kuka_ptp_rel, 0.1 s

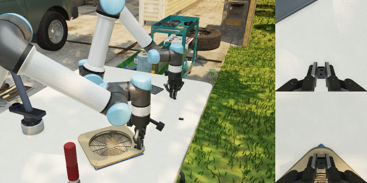R joints 32 33 92 125 90 26, 537 41 55, 0 0 -100, 10 -99 0, 15. L joints -37 17 124 140 90 -79, 520 595 26, 0 0 -100, 68 74 0, 15. Camera 871 -792 732, -35 83 -44, 92 39 1

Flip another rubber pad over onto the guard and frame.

R: GRIP(29.8)
L: PTP_REL {A1 0.04, A2 -0.81, A3 -0.47, A4 -1.52, A5 -0.07, A6 0.04}
L: GRIP(0.0)
